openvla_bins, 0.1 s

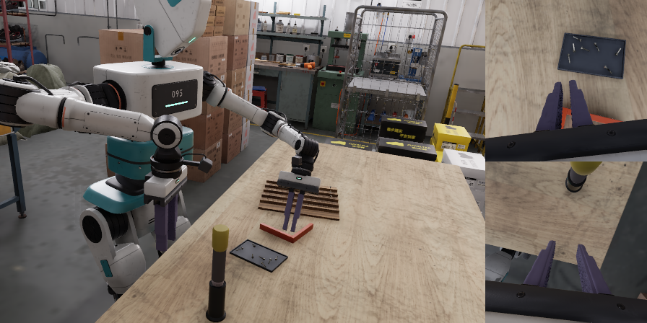R -176 180 924, -7 94 35, -23 32 -92, 38. L 144 203 1239, -24 96 -17, -95 -19 26, 13. Base. Camera 678, 7 -94 -35

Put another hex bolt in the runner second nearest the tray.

128 128 128 128 128 128 75 119 134 114 116 128 133 26 128 128 128
